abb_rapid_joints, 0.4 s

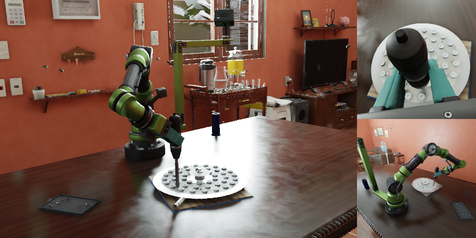R joints 30 45 -14 71 -4 134 -10, 409 -151 938, -3 79 -61, 100 5 1, 37. Camera 1256 -786 1228, -77 60 -21, 62 79 -3
MoveAbsJ [29.6,44.8,-13.9,71.2,-4.3,133.6,-9.8], vmax, fine, tool0;
g_MoveTo 36.7;

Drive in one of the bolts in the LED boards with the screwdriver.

MoveAbsJ [29.6,44.7,-13.8,71.2,-4.2,133.5,-9.9], vmax, fine, tool0;
g_MoveTo 0.0;
